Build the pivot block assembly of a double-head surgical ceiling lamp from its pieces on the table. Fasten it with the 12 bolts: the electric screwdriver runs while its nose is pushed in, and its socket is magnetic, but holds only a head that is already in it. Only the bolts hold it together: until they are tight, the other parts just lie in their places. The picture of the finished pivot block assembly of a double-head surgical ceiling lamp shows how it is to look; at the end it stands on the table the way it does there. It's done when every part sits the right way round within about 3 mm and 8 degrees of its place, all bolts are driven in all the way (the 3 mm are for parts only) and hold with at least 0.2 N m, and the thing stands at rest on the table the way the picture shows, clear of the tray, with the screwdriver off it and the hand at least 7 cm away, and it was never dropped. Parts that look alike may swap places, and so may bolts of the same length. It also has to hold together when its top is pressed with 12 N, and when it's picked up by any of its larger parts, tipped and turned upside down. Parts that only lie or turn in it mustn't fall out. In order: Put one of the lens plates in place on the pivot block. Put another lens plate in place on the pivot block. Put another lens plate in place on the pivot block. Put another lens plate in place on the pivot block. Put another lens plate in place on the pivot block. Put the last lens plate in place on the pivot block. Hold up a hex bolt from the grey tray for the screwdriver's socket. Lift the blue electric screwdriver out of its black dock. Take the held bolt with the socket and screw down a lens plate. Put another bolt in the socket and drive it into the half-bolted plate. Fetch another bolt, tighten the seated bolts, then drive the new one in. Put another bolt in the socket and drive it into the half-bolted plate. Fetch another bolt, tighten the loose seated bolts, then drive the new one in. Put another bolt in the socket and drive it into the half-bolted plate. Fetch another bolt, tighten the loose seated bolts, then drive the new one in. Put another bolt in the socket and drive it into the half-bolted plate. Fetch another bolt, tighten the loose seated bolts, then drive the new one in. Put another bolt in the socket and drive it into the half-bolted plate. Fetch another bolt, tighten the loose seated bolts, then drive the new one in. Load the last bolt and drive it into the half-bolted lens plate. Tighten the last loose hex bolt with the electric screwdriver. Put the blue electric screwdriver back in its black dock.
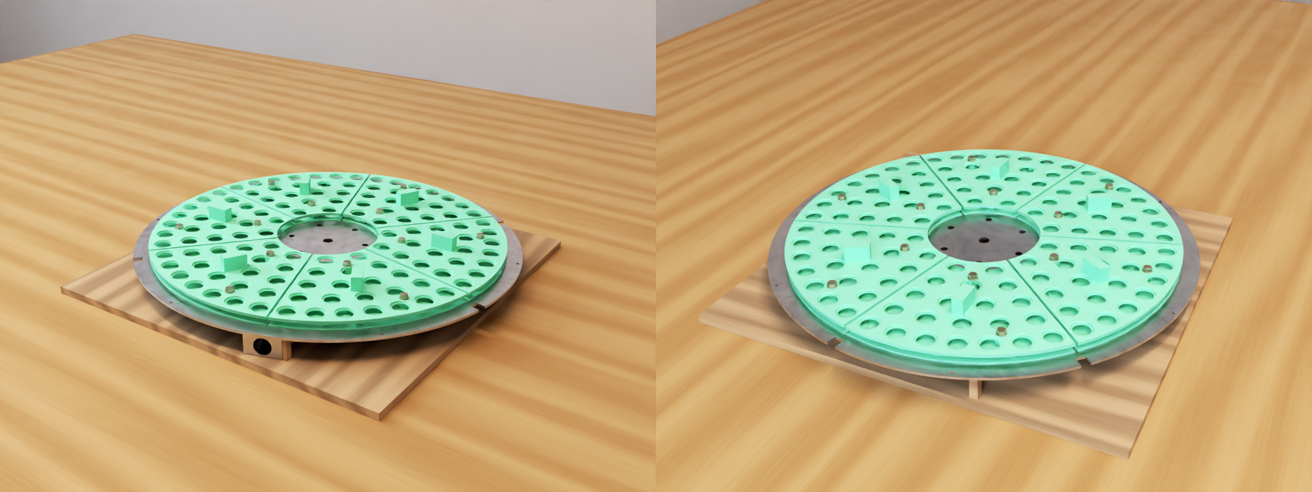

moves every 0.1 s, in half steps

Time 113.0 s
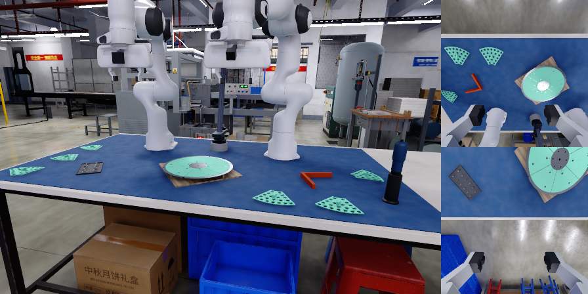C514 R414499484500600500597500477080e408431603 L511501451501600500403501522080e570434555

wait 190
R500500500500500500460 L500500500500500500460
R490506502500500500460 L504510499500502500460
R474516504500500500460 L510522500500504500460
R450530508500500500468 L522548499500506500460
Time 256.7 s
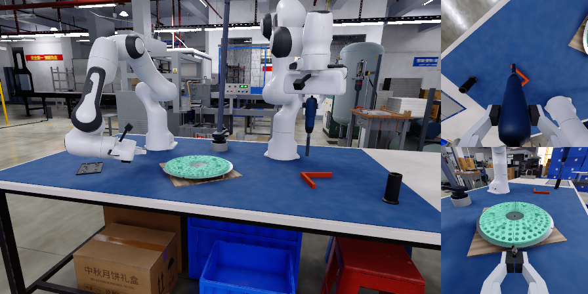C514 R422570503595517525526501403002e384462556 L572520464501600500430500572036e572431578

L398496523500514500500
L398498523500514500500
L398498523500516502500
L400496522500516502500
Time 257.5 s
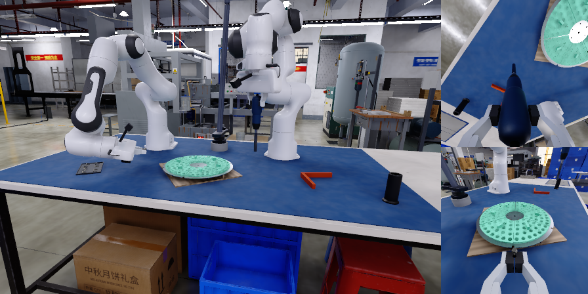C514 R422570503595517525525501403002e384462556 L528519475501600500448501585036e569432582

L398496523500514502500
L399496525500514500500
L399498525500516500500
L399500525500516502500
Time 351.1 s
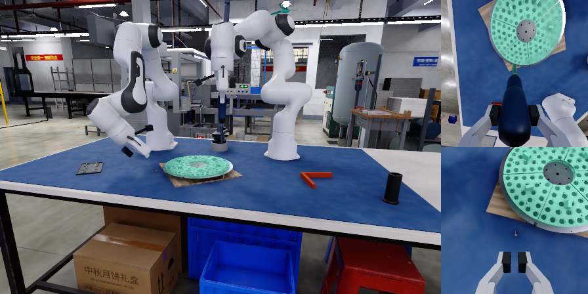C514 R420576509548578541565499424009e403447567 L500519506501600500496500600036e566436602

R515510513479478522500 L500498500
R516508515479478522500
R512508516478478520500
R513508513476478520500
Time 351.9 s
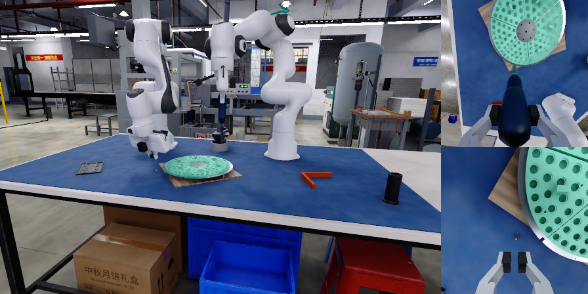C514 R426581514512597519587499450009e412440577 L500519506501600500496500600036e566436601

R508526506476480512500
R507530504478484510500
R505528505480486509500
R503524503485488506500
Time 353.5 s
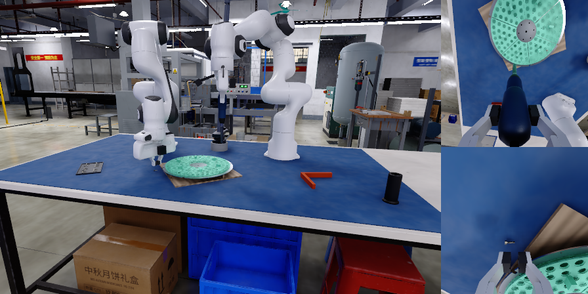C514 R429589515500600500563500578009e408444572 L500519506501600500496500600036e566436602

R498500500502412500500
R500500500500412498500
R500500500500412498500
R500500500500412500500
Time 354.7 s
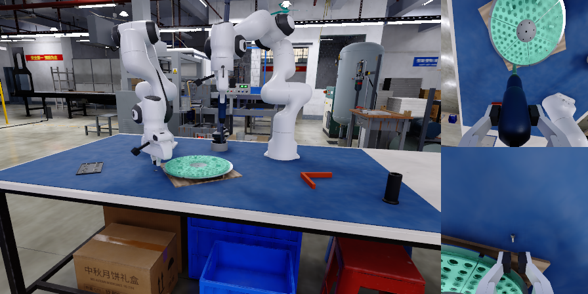C514 R429589516500600500430500572009e398445571 L500519506501600500496500600036e566436602

hold
hold
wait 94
R502504500
R502510500500502500500
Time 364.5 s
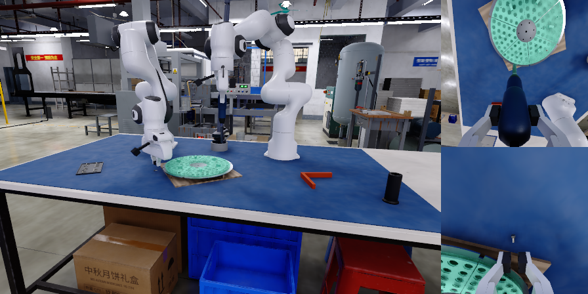C514 R429589516500600500431500572009e398445570 L500519506501600500496500600036e566436602

R502516500
R501518498500502500500
R502518500
R502514500
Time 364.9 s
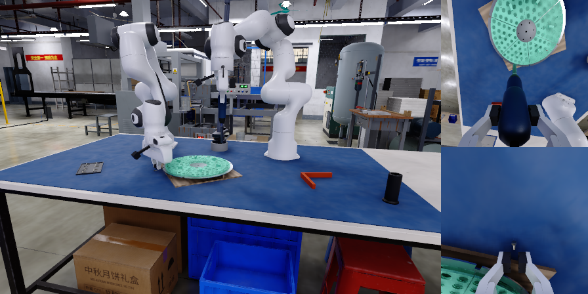C514 R429593515500600501432500573009e398448567 L500519506501600500496500600036e566436602

R502510500
R500508500
R498506500
R500506500
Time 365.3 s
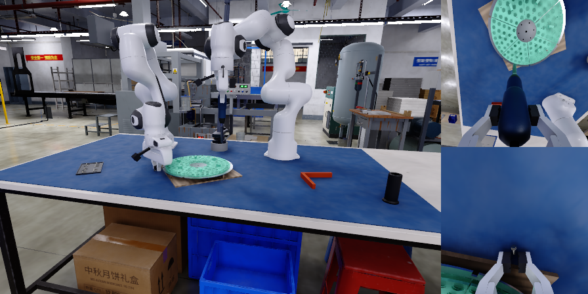C514 R429595515500600500432500573009e398449565 L500519506501600500496500600036e566436602

hold
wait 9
R500502500500500500503
R500502500500500500503
R500502500500500500503
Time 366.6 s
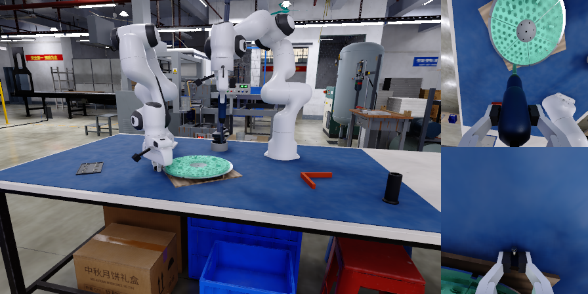C514 R429595515500600500432500573010e399450564 L500519506501600500496500600036e566436602

R500500500500500500497
R500500500
hold
hold
R498500499
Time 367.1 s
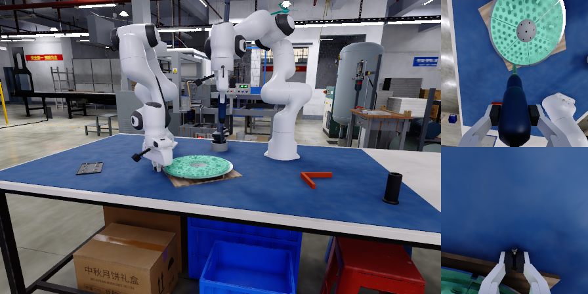C514 R429595515500600500432500573005e399450564 L500519506501600500496500600036e566436602

hold
R498500499
R498502499
hold
R500502498500500500495
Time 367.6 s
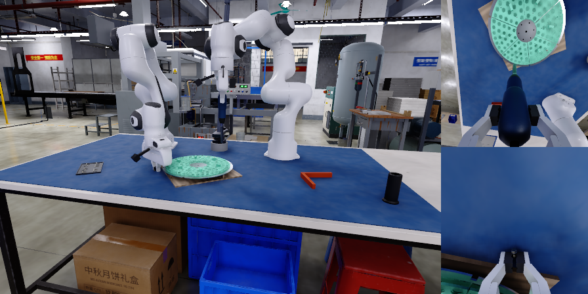C514 R429595515500600500432500573005e398450564 L500519506501600500496500600036e566436602

hold
hold
hold
hold
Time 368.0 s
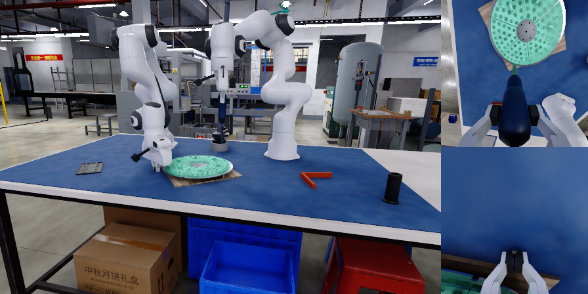C514 R429595515500600500432500573002e398450564 L500519506501600500496500600036e566436602

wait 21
R500500500
R500488500
R500472500
R500464500
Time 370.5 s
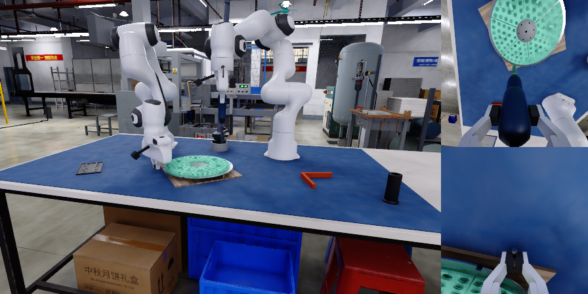C514 R429591515500600500432500573002e398448567 L500519506501600500496500600036e566436601

R500466500500504500500
R500480500502518500500
R500492500500536500500
R500500500500558500500
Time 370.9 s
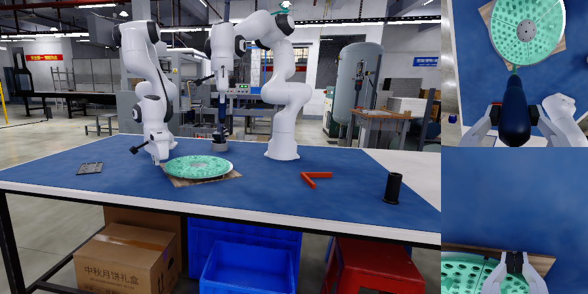C514 R429588515500600500447500585002e399445571 L500519506501600500496500600036e566436601

R502500500500578500500
R500500500500586500500
R500500500500586502500
R500500500500586502500
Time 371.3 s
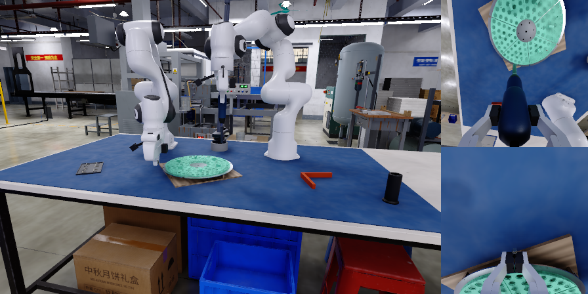C514 R429588515501600501510499599002e403444572 L500519506501600500496500600036e566436601

R502500500500586500500
R500498500500586500500
R500500500500586502500
R500500500500586502500
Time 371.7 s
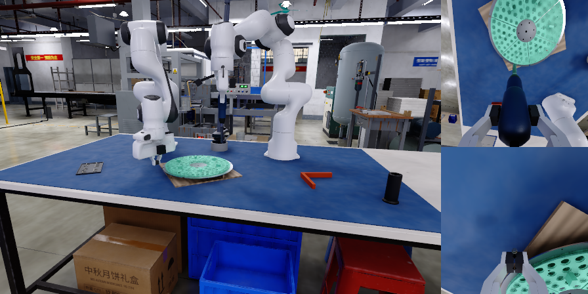C514 R429588515501600500570499572002e407443572 L500519506501600500496500600036e566436601

R500500500500588500500
R500498500500588500500
R502500500500586502500
R502500500500586502500
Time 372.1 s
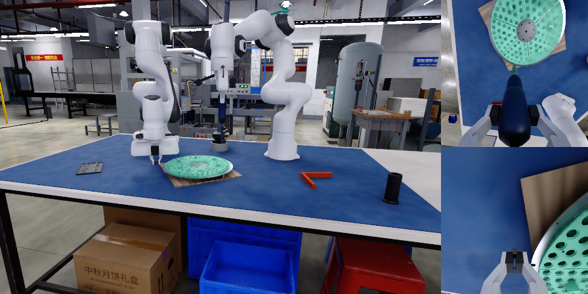C514 R429588515501600500599499512002e412443573 L500519506501600500496500600036e566436601

R500500500500584500500
R498500500500568500500
R500500500500546502500
R500496500504526501500
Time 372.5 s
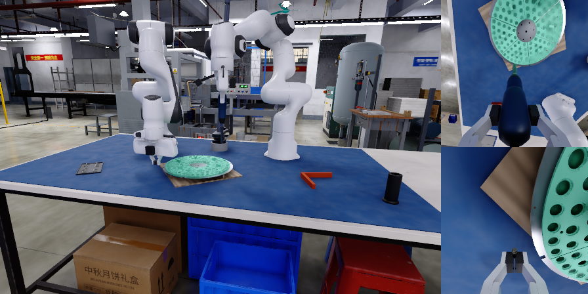C514 R429588515501600500594499467002e415443574 L500519506501600500496500600036e566436601

R498490499510514498500
R495480495519512493500
R494474493526516490500
R494474491528520487500
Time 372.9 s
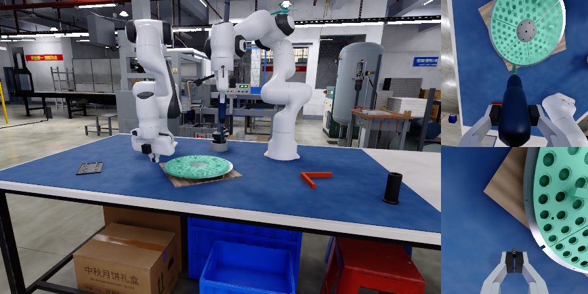C514 R427584514507599514590500456002e413442575 L500519506501600500496500600036e566436602

R494478491529522485500
R491482490529522483500
R489486490527522483500
R487490489526522481500
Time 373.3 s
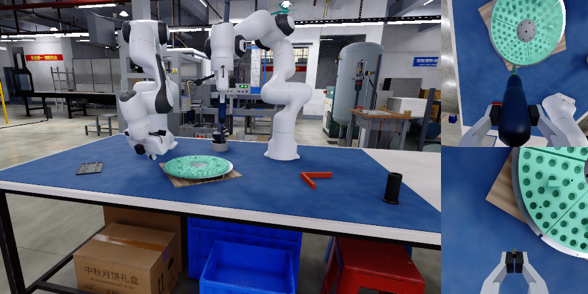C514 R425580512522593530581500442002e409443573 L500519506501600500496500600036e566436602

R487490489526522481500
R489490488526524479500
R491490488523524478500
R489490488523522478500
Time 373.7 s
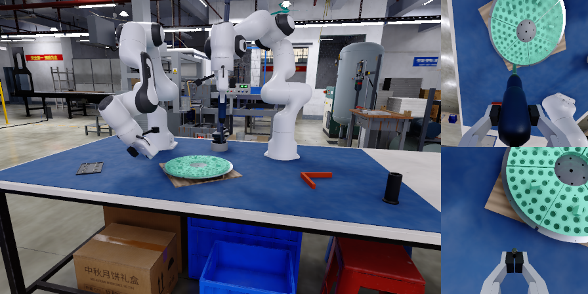C514 R423578510542581540570500428002e404446568 L500519506501600500496500600036e566436602

R488488486523522478500
R488488486521524476500
R489490488519524475500 L498500499
R489490488518522473500 L485500499
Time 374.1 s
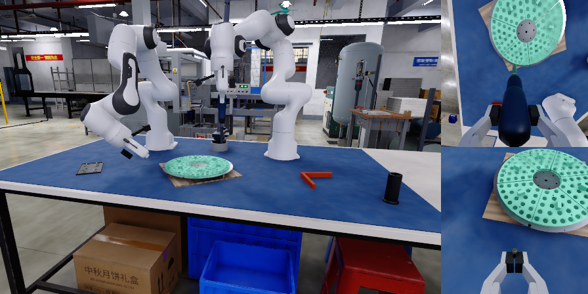C514 R421576507562566543557500418002e398450564 L500519506501600500496500600036e566436601

R489490488518522473500 L469500499
R487490487518524471500 L442500498
R488490486516524471500 L420502495
R488490486514522472500 L408504496
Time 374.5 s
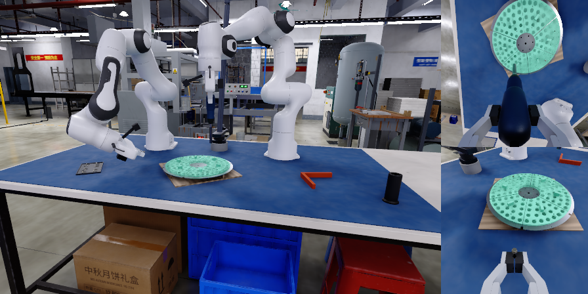C514 R418573504581546537542500409002e391456560 L486520506502600500496501600036e564434592

R490488486513522470500 L404506495
R491490488511522470500 L402506495
R496490491510520473500 L402502495
R512492499509512477500 L400494495
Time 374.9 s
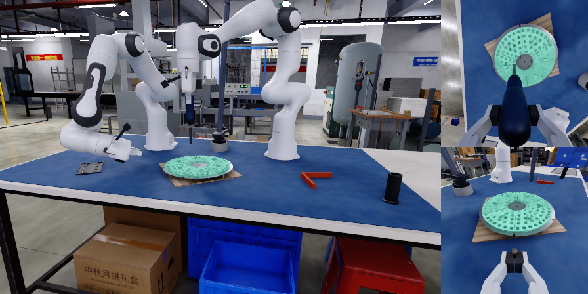C514 R417571502592528528529500404002e384460557 L467521505502600499496501600036e564433566

R524494506505506480500 L399494492
R525496508503502487500 L400496494
R515496504502500493500 L402496495
L404490496
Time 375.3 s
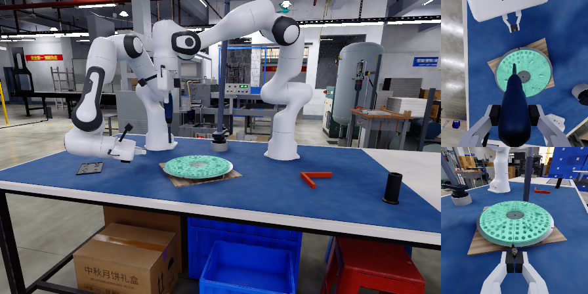C514 R422570503595518526527500404002e382462556 L443519504502600500496500600036e558444538

R502500501501500498500 L408488496
L421490497
L434492500
L447496501
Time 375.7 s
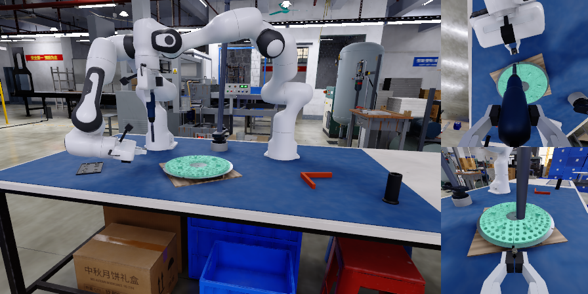C514 R422570503595517526526500404002e382463556 L427519503502600500496500600036e545455532

R500500500500502500500 L457500500
L469502499
L482500500
L490498500
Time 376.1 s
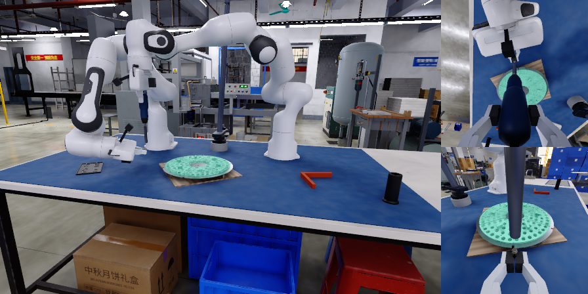C514 R422570503595517525526500403002e382463556 L421519503501600499496501600036e538460531

L496498501
hold
hold
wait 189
L500500500
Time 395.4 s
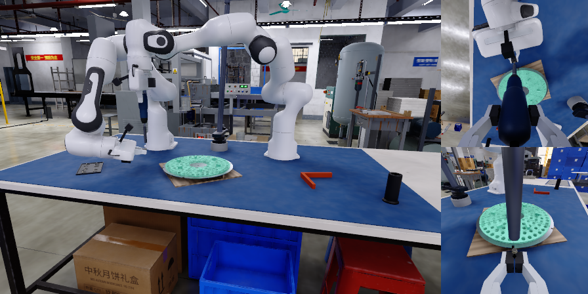C514 R422570503595517525526500403002e382463556 L421519503501600499496501600036e538460531

L500504500
L500508500
L500512500
L500512500
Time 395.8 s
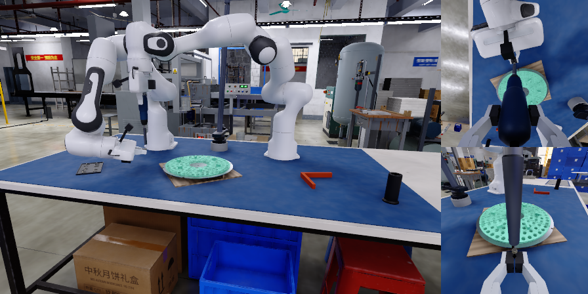C514 R422570503595517525526500403002e382463556 L421522503501600499496501600036e538460531

L500510500
L500508500
L500508500
L500508498
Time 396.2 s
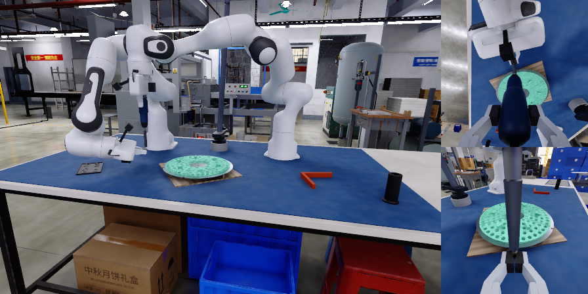C514 R422570503595517525526500403002e382463556 L421524503501600499496501600036e538461531

L500506500
L500504500
L500504500
L500504500
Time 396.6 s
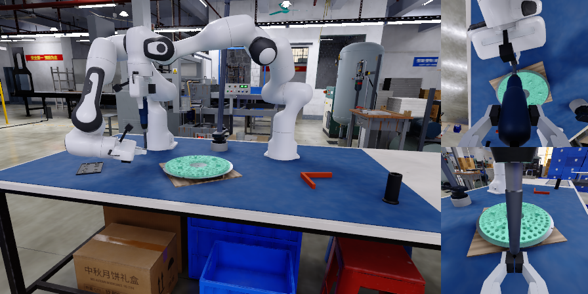C514 R422570503595517525526500403002e382463556 L421525503501600500496500600036e538461530

L500504500
L500506500
L500508500e502506491
L500510500
L502510500
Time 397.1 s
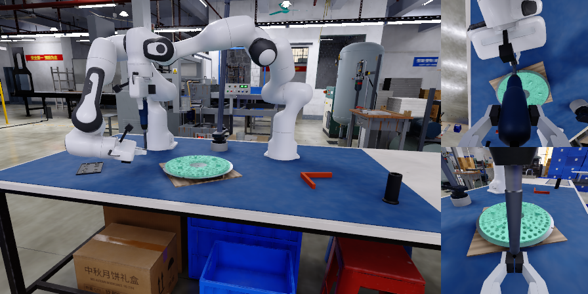C514 R422570503595517525526500403002e382463556 L421526503501600499496501600036e538462530

hold
L500510502
hold
hold
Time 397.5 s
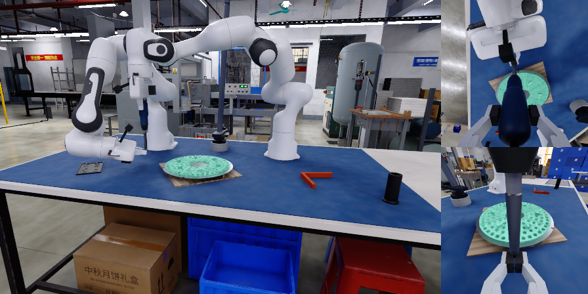C514 R422570503595517525525500403001e382463556 L421527503501600499496501600036e538462529

R500496500 L500506500500498500500
L500504500500492500500
L500502500500486500500
L500502500500482500500
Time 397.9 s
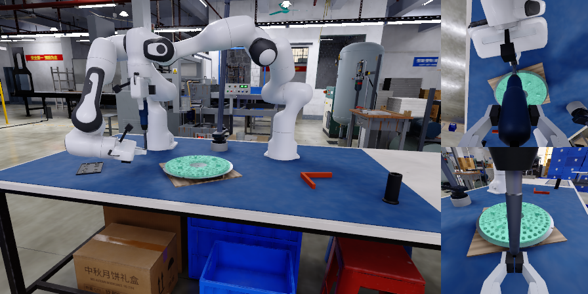C514 R422570503595517525525500403002e382463556 L421526503501600500491500600036e538462530

L500502502500484500500
hold
R500500498500500500514 L500504500500498500500
R500500498500500500513 L500504500
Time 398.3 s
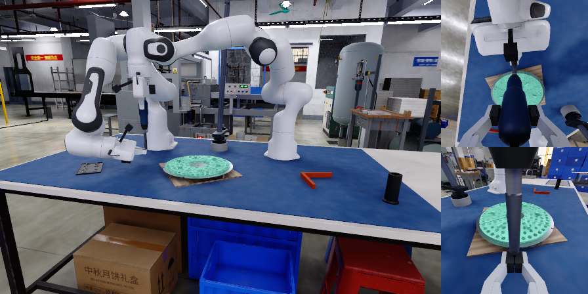C514 R422570503595517525526500403003e382463556 L421526503501600499483501598036e538461530

hold
hold
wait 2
L500496500
hold
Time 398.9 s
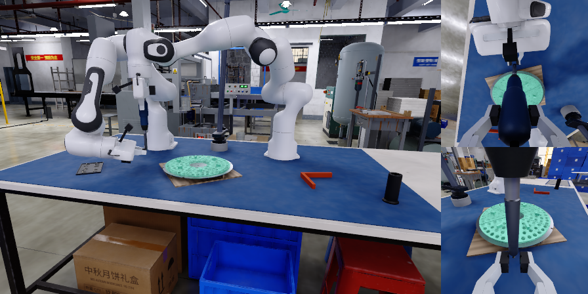C514 R422570503595517525526500403014e382463556 L421527503501600500483500598036e538462530

L500492500500502500500
L500486500500506500500
L500480500500508500500
L500480498500508500500
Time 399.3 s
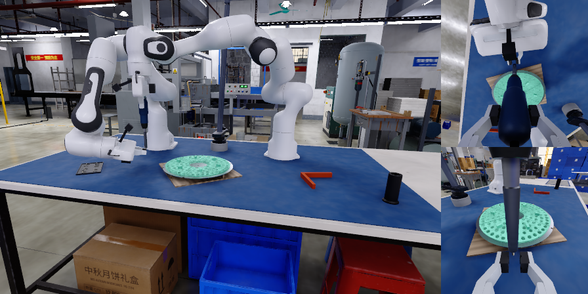C514 R422570503595517525526500403014e382463556 L421524503501600500486500599036e538461530

L500482498500508500500
L500482500500508500500
L500484502500510500500
L500488500500510500500
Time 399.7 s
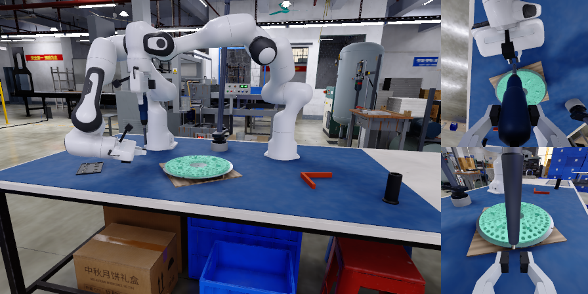C514 R422570503595517525526500403014e382463556 L421521503501600500493500600036e538461531

L500494500
L500496500500502500500
hold
L500498500
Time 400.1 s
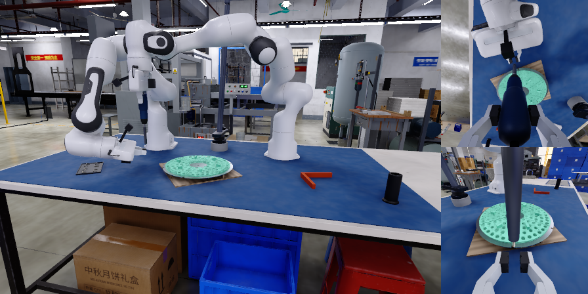C514 R422570503595517525526500403014e382463556 L421520503501600500496500600036e538461531

hold
hold
hold
hold
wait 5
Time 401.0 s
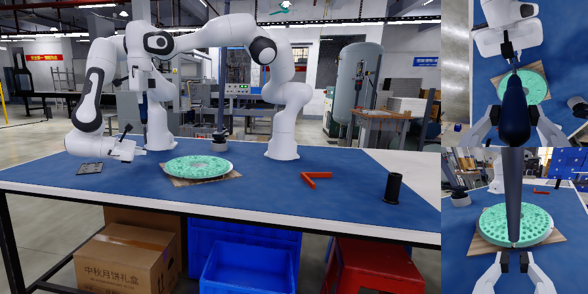C514 R422570503595517525526500403014e382463556 L421520503501600500496500600036e538461531

hold
hold
hold
hold
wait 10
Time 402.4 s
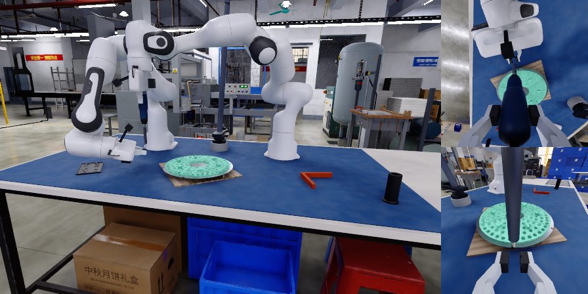C514 R422570503595517525526500403014e382463556 L421520503501600500496500600036e538461531

hold
hold
hold
hold
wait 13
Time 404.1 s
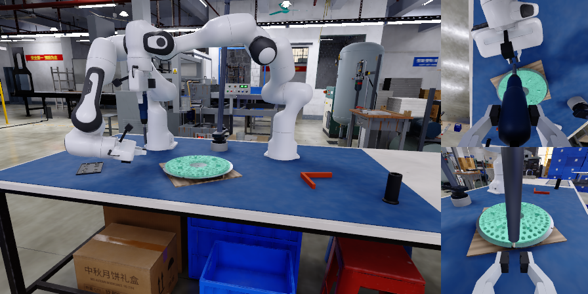C514 R422570503595517525526500403014e382463556 L421520503501600500496500600036e538461531

hold
hold
hold
hold
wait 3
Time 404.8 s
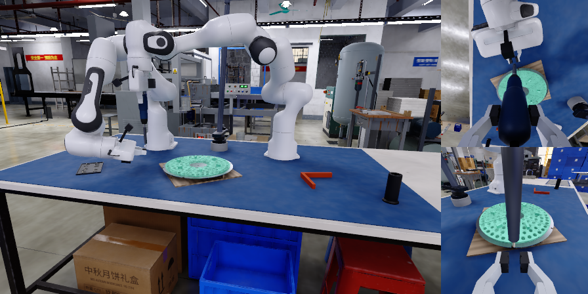C514 R422570503595517525526500403014e382463556 L421520503501600500496500600036e538461531

hold
hold
hold
hold
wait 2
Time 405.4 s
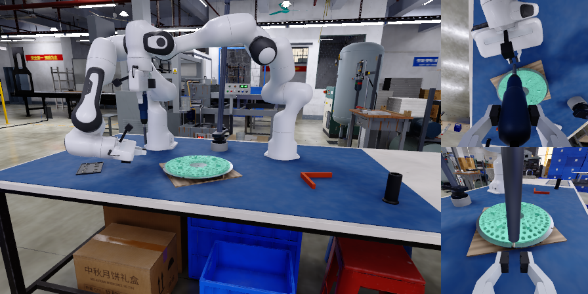C514 R422570503595517525526500403014e382463556 L421520503501600500496500600036e538461531

hold
hold
hold
hold
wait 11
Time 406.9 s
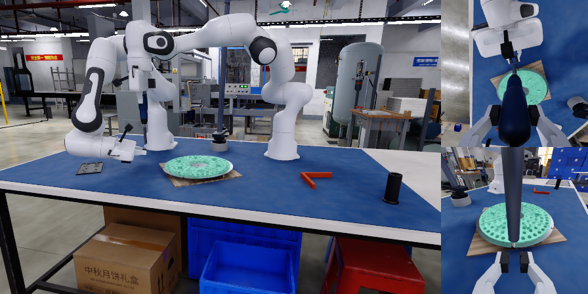C514 R422570503595517525526500403014e382463556 L421520503501600500496500600036e538461531

hold
hold
hold
hold
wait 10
